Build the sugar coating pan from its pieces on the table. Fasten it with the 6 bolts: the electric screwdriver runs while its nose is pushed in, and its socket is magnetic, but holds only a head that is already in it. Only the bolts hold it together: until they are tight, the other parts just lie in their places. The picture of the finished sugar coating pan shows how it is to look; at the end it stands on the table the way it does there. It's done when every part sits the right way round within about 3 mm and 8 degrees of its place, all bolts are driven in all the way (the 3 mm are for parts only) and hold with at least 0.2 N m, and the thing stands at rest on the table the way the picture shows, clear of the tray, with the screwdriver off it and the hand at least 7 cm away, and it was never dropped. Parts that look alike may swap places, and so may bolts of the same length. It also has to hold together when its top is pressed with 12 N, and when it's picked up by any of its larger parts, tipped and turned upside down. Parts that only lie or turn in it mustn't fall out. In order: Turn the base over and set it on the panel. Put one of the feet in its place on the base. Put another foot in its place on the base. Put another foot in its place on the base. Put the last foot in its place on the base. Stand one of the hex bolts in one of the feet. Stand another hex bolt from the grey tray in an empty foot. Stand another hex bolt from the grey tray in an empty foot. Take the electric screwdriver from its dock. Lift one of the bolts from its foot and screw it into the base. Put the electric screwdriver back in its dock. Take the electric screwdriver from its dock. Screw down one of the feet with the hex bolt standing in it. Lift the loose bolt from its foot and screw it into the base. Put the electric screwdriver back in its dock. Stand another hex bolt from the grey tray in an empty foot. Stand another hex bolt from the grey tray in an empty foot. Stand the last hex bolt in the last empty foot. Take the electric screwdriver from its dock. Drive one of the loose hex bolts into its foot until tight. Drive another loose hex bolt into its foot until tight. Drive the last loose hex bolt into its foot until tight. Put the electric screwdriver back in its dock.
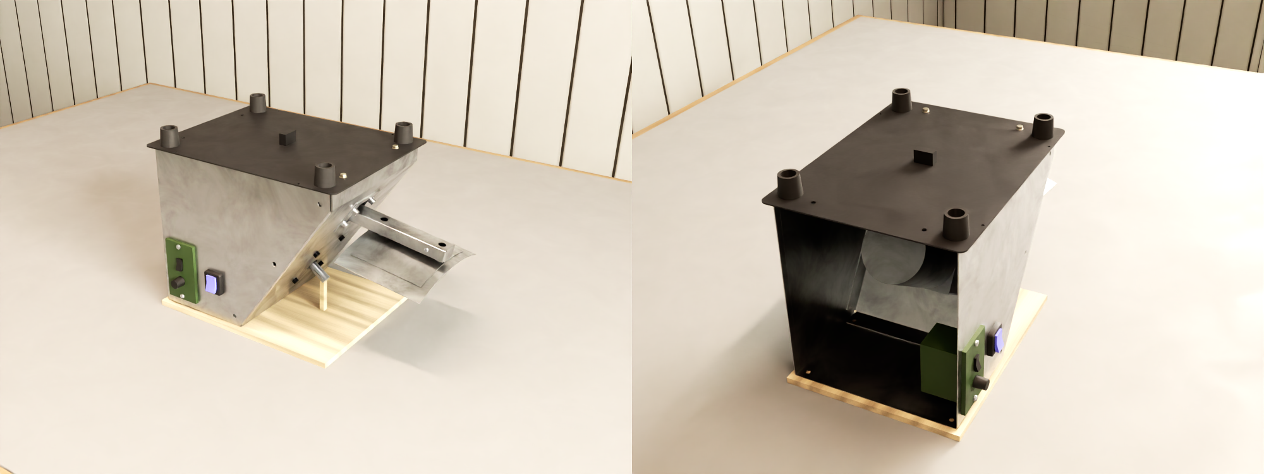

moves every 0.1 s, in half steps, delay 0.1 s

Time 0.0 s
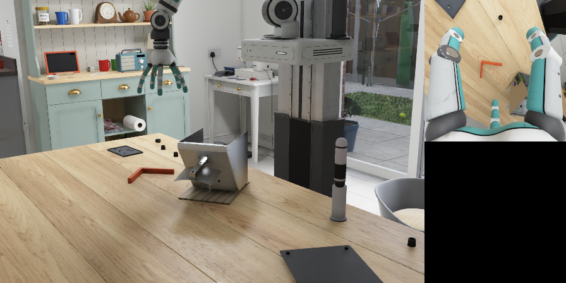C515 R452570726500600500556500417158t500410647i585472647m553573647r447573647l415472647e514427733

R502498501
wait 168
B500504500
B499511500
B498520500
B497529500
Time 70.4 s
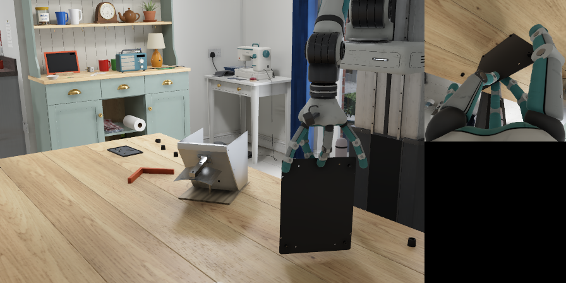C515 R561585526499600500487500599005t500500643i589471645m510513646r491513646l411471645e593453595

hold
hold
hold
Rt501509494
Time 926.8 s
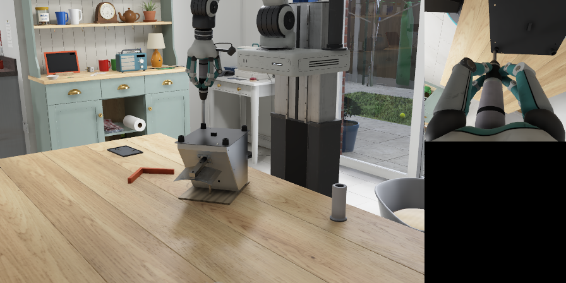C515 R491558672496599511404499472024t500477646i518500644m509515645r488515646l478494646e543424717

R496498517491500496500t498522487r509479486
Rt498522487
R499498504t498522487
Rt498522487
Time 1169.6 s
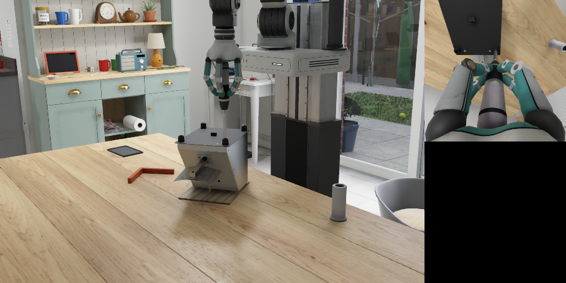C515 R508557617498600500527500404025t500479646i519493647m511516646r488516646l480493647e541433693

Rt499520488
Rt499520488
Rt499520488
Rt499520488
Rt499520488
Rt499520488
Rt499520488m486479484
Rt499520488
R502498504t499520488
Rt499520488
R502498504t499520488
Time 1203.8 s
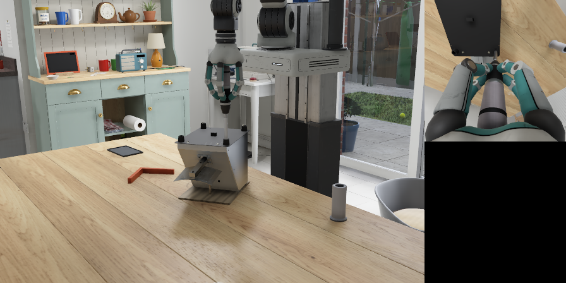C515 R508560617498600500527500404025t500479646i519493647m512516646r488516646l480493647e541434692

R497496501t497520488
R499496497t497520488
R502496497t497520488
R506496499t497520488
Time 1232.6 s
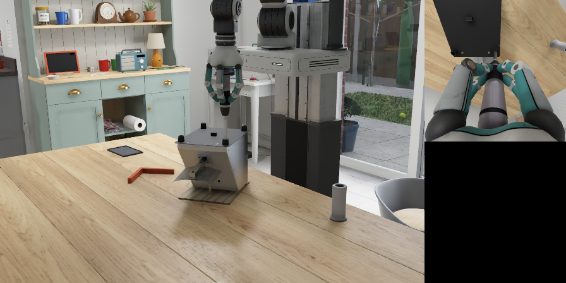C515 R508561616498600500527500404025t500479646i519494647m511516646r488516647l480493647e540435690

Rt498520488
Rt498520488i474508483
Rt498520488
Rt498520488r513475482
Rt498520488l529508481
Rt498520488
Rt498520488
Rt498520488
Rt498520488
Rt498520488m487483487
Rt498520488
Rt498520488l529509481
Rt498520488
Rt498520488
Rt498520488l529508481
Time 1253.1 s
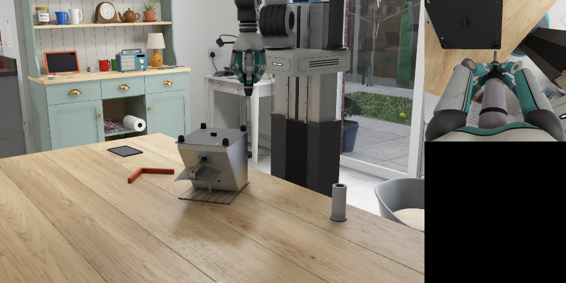C515 R529554661500600498596500527025t500479646i519493647m512516646r488516647l480493647e557421730

Rt497519489
Rt497519489
Rt497519489
Rt497519489
Rt497519489
Rt497519489
Rt497519489
Rt497519489
Rt497519489
Rt497519489
Rt497519489
Rt497519489
Rt497519489
Rt497519489
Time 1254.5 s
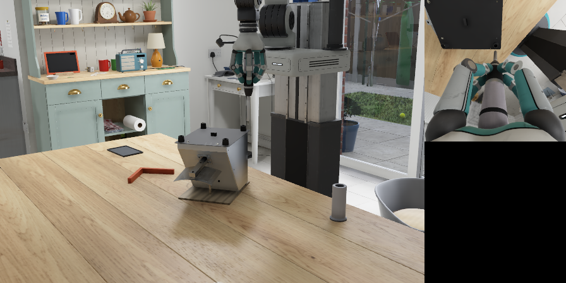C515 R529554661500600498596500527025t500479646i519493647m512516646r488516647l480493647e557421730

Rt497519489
Rt497519489
Rt497519489
Rt497519489
Rt497519489
Rt497519489
Rt497519489
Rt497519489l529507481
Rt497519489
Rt497519489
Rt497519489r516475480
Rt497519489
Rt497519489l529508481
Rt497519489
Rt497519489
Rt497519489
Rt497519489
Rt497519489
Rt497519489
Rt497519489
Rt497519489
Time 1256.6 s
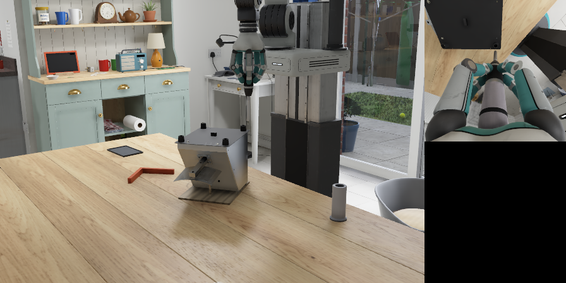C515 R529554661500600498596500527025t500479646i519493647m512516646r488516647l480493647e557421730

Rt497519489
Rt497519489
Rt497519489
Rt497519489
Rt497519489
Rt497519489
Rt497519489
Rt497519489
Rt497519489
Rt497519489
Rt497519489
Rt497519489
Rt497519489i473508482
Rt497519489
Rt497519489
Rt497519489
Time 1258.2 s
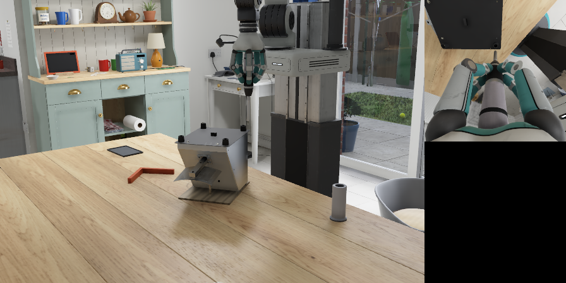C515 R529554661500600498596500527025t500479646i519493647m512516646r488516647l480493647e557421730

Rt497519489
Rt497519489
Rt497519489
Rt497519489
Rt497519489
Rt497519489
Rt497519489
Rt497519489
Rt497519489
Rt497519489
Rt497519489
Rt497519489
Rt497519489
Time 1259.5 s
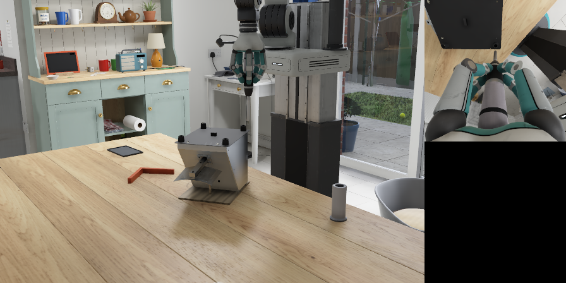C515 R529554661500600498596500527025t500479646i519493647m512516646r488516647l480493647e557421730

Rt497519489
Rt497519489
Rt497519489
Rt497519489
Rt497519489r515475480
Rt497519489
Rt497519489
Rt497519489
Rt497519489
Rt497519489
R491496506t497519489
R476496510503500499500t497519489
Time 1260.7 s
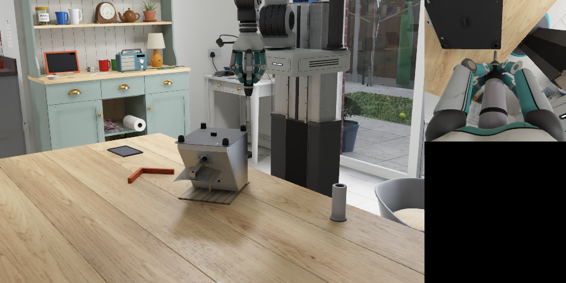C515 R528554661500600498596500527025t500479646i519493647m512516646r488516647l480493647e557421730

R473502511t497519489
R486514507t497519489
R495516504t497519489
R501510503t497519489
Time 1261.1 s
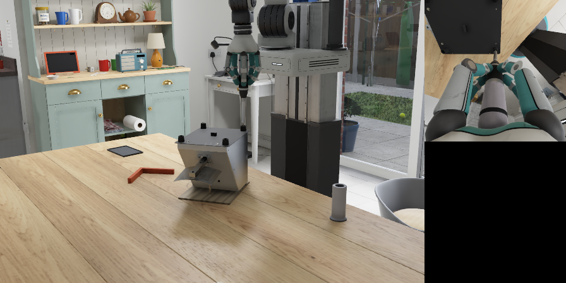C515 R525556662501600499596499527025t500479646i519493647m512516646r488516647l480493647e556421728

R501504503t497519489
Rt497519489
Rt497519489
Rt497519489
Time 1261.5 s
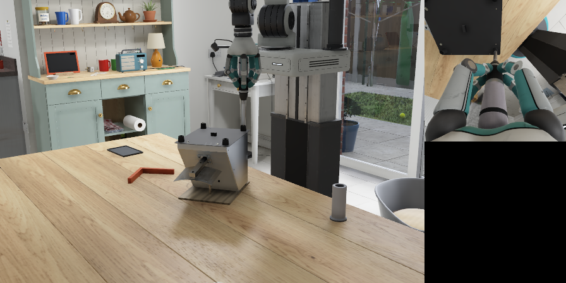C515 R525558662501600499596500527025t500479646i519493647m512516646r488516647l480493647e555421726

Rt497519489
Rt497519489
Rt497519489
Rt497519489
Rt497519489
Rt497519489
Rt497519489
R499496502t497519489
Rt497519489
Rt497519489
Rt497519489
Rt497519489
Rt497519489
Rt497519489
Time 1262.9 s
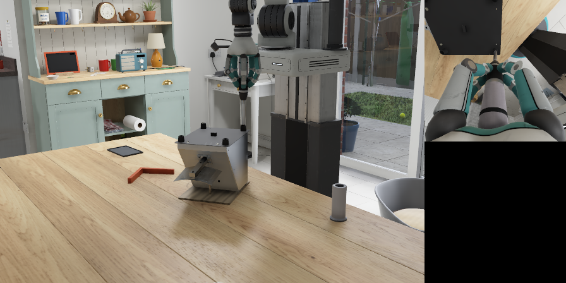C515 R524558662501600499596500527025t500479646i519493647m512516646r488516647l480493647e555421726

Rt497519489
Rt497519489
Rt497519489
R502498501t497519489
R502500501t497519489
Rt497519489
Rt497519489
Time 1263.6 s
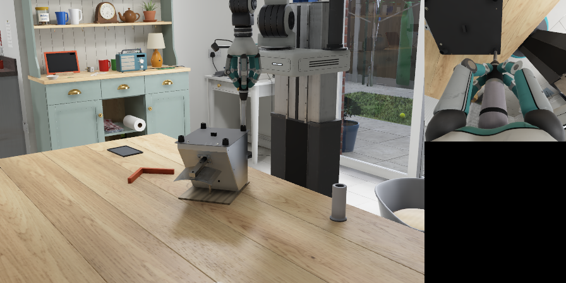C515 R525558662500600499596500527025t500479646i519493647m512516646r488516647l480493647e555421726

Rt497519489
Rt497519489
R499498502t497519489
Rt497519489
Rt497519489
Rt497519489
Rt497519489
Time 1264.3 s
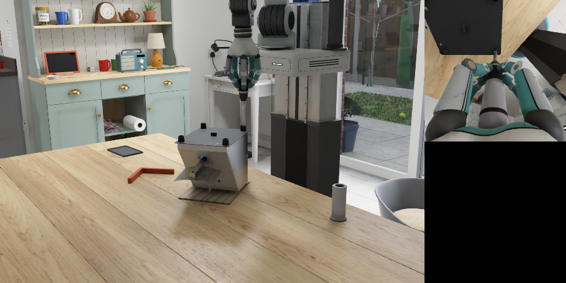C515 R525558662501600499596500527025t500479646i519493647m512516646r488516647l480493647e555421726

Rt497519489
Rt497519489
Rt497519489
Rt497519489
Rt497519489
Rt497519489
Rt497519489
R501498503t497519489
Rt497519489
R501500503t497519489
Rt497519489
R501500503t497519489
Rt497519489m488483488
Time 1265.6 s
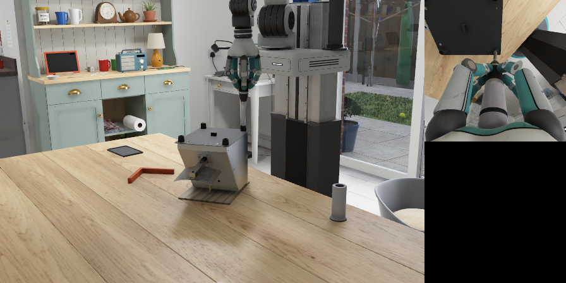C515 R525559662501600499596500527025t500479646i519493647m512516646r488516647l480493647e554421725

Rt497519489
Rt497519489
Rt497519489m487483488
Rt497519489
Rt497519489
Rt497519489
Rt497519489
R498498503t497519489
Rt497519489
R501496503t497519489
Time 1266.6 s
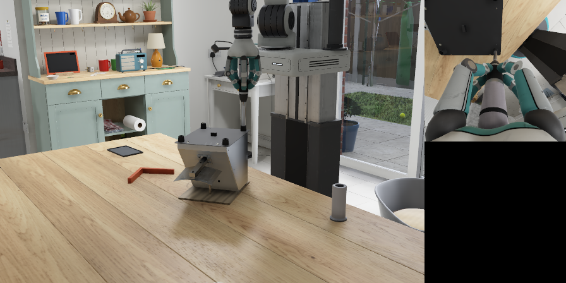C515 R524559662501600499596500527025t500479646i519493647m512516646r488516646l480493647e554421725

R503496499t497519489
R503498499t497519489
R500500500t497519489
Rt497519489
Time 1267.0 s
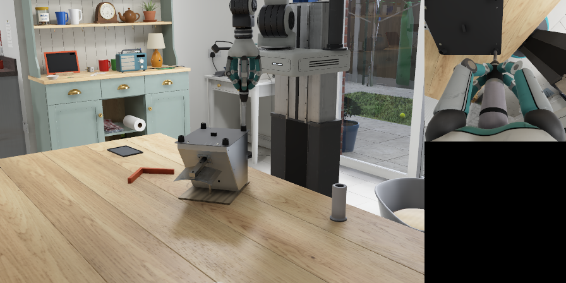C515 R525559662500600499596500527025t500479646i519493647m512516646r488516646l480493647e554421725

Rt497519489
Rt497519489
Rt497519489
Rt497519489
Rt497519489
Rt497519489
Rt497519489
Rt497519489
Rt497519489
R499502502t497519489
R499504502t497519489
R499502502t497519489
Rt497519489
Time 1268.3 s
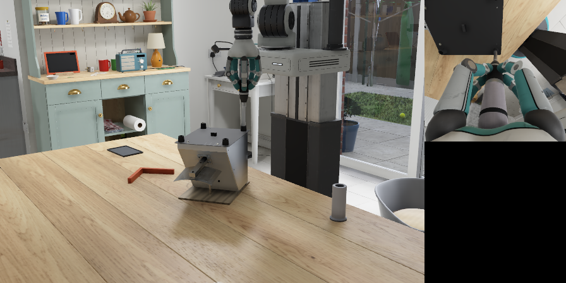C515 R525559662501600500596500527025t500479646i519493647m512516646r488516646l480493647e554421724

Rt497519489r515475481
Rt497519489
Rt497519489
Rt497519489
R499500502t497519489
Rt497519489
Rt497519489
Rt497519489
Rt497519489
Rt497519489
Rt497519489
Rt497519489
Rt497519489i473509482
Rt497519489
Rt497519489
Rt497519489
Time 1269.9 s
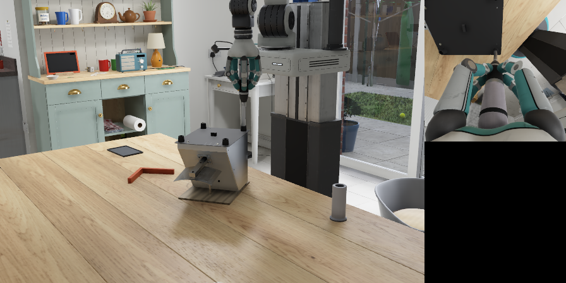C515 R525559662501600500596500527025t500479646i519494647m512516646r488516646l480493647e554421724

R499494502t497519489
R501484503t497519489
R499476504t497519489
R499472504t497519489i473508482
R502478501t497519489
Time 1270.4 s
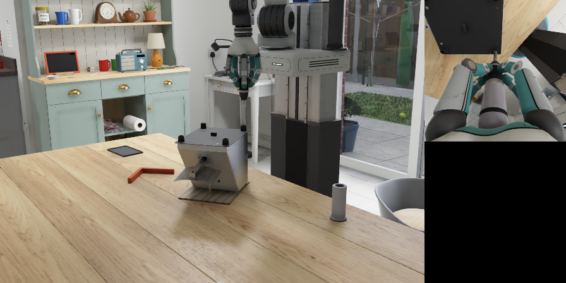C515 R525557662501600500596500527025t500479646i519494647m512516646r488516646l480493647e555421727

R507490500t497519489
R511498498t497519489
R514498497t497519489
R513498499t497519489
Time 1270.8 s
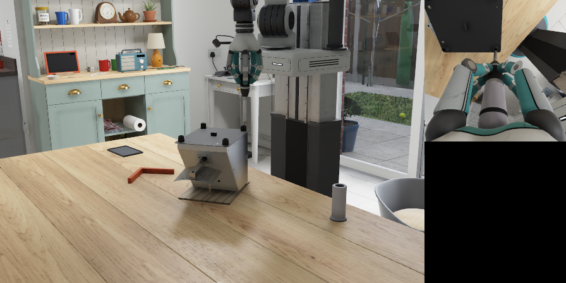C515 R526555661500600499596500527025t500479646i519493647m512516646r488516646l480493647e556421728

R509498501t497519489
R504496501t497519489
R502496501t497519489
Rt497519489
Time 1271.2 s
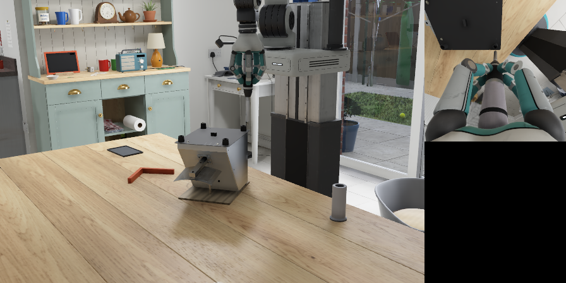C515 R528555661500600499596500527025t500479646i519493647m512516646r488516646l480493647e556421729

Rt497519489
Rt497519489
Rt497519489
Rt497519489
Rt497519489
Rt497519489
Rt497519489
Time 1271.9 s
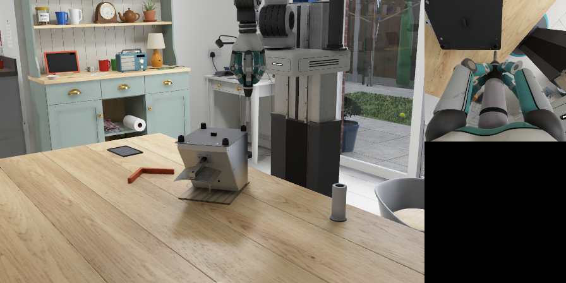C515 R528555661501600499596500527025t500479646i519493647m512516646r488516646l480493647e556421729

Rt497519489
Rt497519489
Rt497519489
Rt497519489
Rt497519489
Rt497519489
Rt497519489
Rt497519489
Rt497519489
Rt497519489
Rt497519489
Rt497519489
Rt497519489
Rt497519489
Rt497519489
Rt497519489
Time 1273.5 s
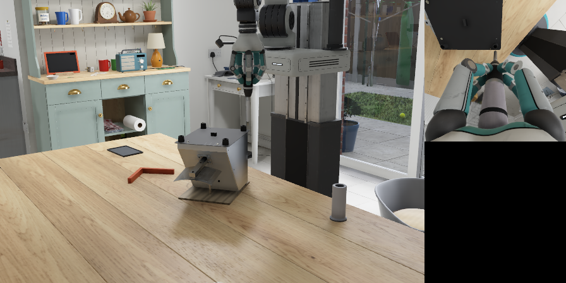C515 R528555661500600499596500527025t500479646i519493647m512516646r488516646l480493647e556421729

Rt497519489
Rt497519489
Rt497519489
Rt497519489
Rt497519489
Rt497519489
Rt497519489
Rt497519489
Rt497519489
Rt497519489
Rt497519489
Rt497519489
Rt497519489
Rt497519489
Rt497519489
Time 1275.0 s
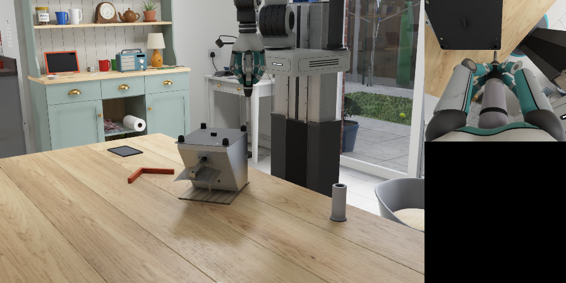C515 R528555661500600499596500527025t500479646i519493647m512516646r488516646l480493647e556421729

Rt497519489r516475481
R495496504t497519489
R483496508t497519489
R477498509t497519489
R486508507499500502500t497519488
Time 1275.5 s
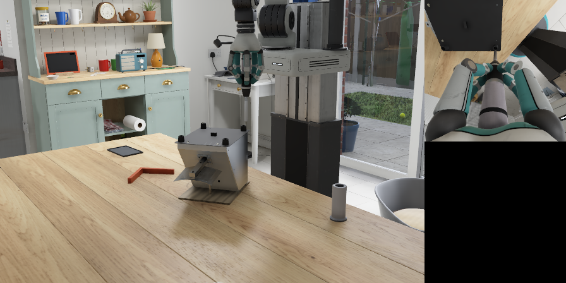C515 R526555661501600499596500527025t500479646i519493647m512516646r488516647l480493647e556421729

R495514504t497519488
R501512503t497519489
R501506503t497519489
Rt497519489
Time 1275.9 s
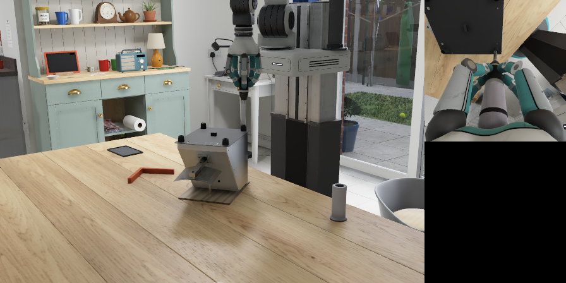C515 R525558661500600499596500527025t500479646i519493647m512516646r488516647l480493647e555421726

Rt497519489
Rt497519489
Rt497519489
Rt497519489
Rt497519489
Rt497519489
Rt497519489
Rt497519489
R501498503t497519489
R501500503t497519489
R501502503t497519489
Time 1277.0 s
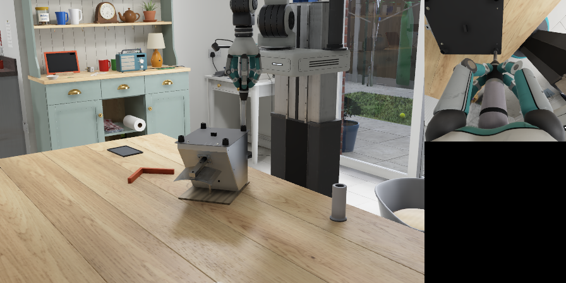C515 R525558662500600499596500527025t500479646i519493647m512516646r488516647l480493647e555421726

Rt497519489
Rt497519489
R501498503t497519489
Rt497519489
R499500502t497519489
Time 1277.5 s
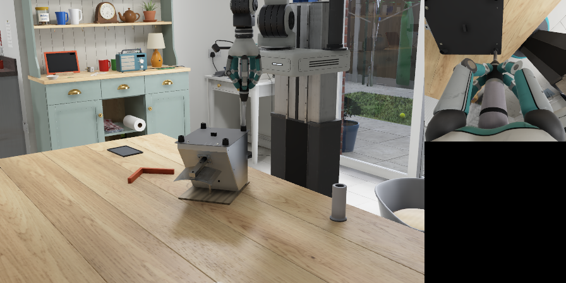C515 R525559662500600499596500527025t500479646i519493647m512516646r488516647l480493647e555421725

Rt497519489
Rt497519489
R499498504t497519489
Rt497519489r516475480
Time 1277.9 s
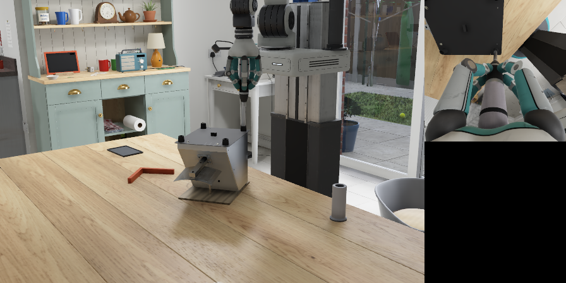C515 R525559662500600499596500527025t500479646i519493647m512516646r488516647l480493647e554421725

Rt497519489
Rt497519489
Rt497519489
Rt497519489
Rt497519489
Rt497519489
R501496503t497519489
R501494503t497519489
R502494501t497519489
R502496501t497519489
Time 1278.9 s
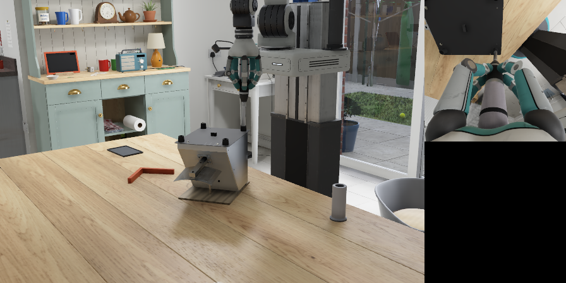C515 R525559662500600499596500527025t500479646i519493647m512516646r488516647l480493647e554421725

R500498500t497519489
R499500502t497519489
R499498502498500499500t497519489
Rt497519489
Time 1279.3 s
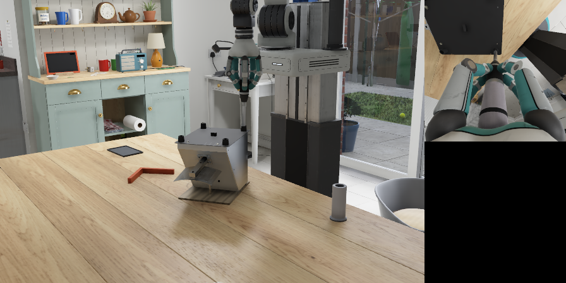C515 R525559661500600499596500527025t500479646i519493647m512516646r488516647l480493647e554421725

Rt497519489
Rt497519489
Rt497519489
Rt497519489m487484488
Rt497519489
Rt497519489
Rt497519489
R498498503t497519489
R498500503t497519489
Rt497519489
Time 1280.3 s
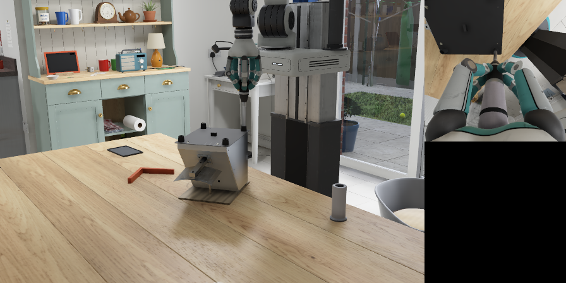C515 R525559661500600498596500527025t500479646i519493647m512516646r488516647l480493647e554421725

Rt497519489
Rt497519489
Rt497519489
Rt497519489
Rt497519489
Rt497519489
Rt497519489
Rt497519489
Rt497519489
R499500504t497519489m487483488
Rt497519489
R499500504t497519490
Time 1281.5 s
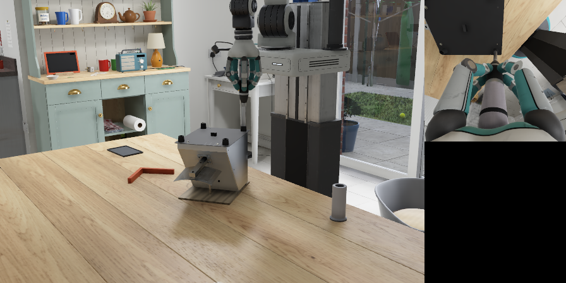C515 R525560662500600498596500527025t500479646i519493647m512516646r488516647l480493647e554421725

R501500503t497519490
Rt497519489
Rt497519489
Rt497519489
Rt497519489
Rt497519489
Rt497519489
Rt497519489
Rt497519489
Rt497519489
Rt497519489
Rt497519489
Rt497519489
Rt497519489
R502498504t497519489
R504496505t497519489
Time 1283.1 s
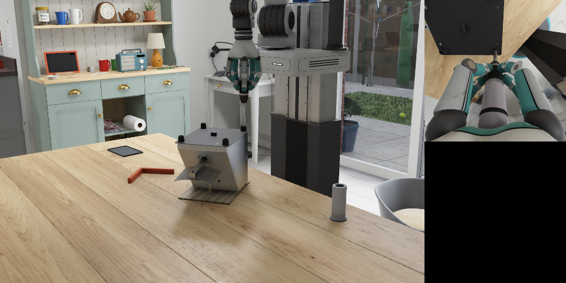C515 R525560662500600498596500527025t500479646i519493647m512516646r488516647l480493647e554421724

Rt497519489
R499498504t497519489
R497500505t497519489
R496500502t497519489
